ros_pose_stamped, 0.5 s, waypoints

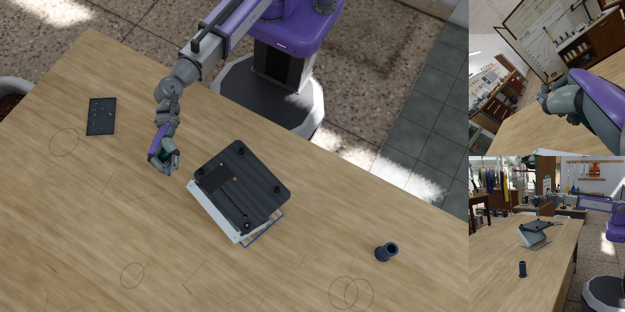R 792 148 325, 34 91 -22, 94 -35 0, 0, tips 36 65 101, 18 32 74, 6 29 74, -8 26 69, -20 27 70. Base. Camera 1023 477 1300, -33 -22 -92, -53 85 -2
pose: {position: {x: 0.7925, y: 0.1485, z: 0.3251}, orientation: {x: -0.641, y: -0.445, z: -0.515, w: 0.356}}
gripper: {position: 0.0000}
thumb: {thumb_x: 0.0358, thumb_y: 0.0655, thumb_z: 0.1013}
index: {index_x: 0.0183, index_y: 0.0318, index_z: 0.0741}
middle: {middle_x: 0.0058, middle_y: 0.0288, middle_z: 0.0740}
ring: {ring_x: -0.0082, ring_y: 0.0260, ring_z: 0.0685}
little: {little_x: -0.0196, little_y: 0.0271, little_z: 0.0704}
base: {forward: 0.0000, left: 0.0000, turn_left: 0.000}

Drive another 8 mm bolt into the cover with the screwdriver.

pose: {position: {x: 0.7779, y: 0.2444, z: 0.3656}, orientation: {x: -0.559, y: -0.467, z: -0.559, w: 0.396}}
thumb: {thumb_x: 0.0340, thumb_y: 0.0670, thumb_z: 0.1006}
index: {index_x: 0.0186, index_y: 0.0314, index_z: 0.0733}
middle: {middle_x: 0.0060, middle_y: 0.0288, middle_z: 0.0738}
ring: {ring_x: -0.0088, ring_y: 0.0288, ring_z: 0.0528}
little: {little_x: -0.0167, little_y: 0.0262, little_z: 0.0477}
base: {forward: 0.0001, left: 0.0000, turn_left: 0.000}
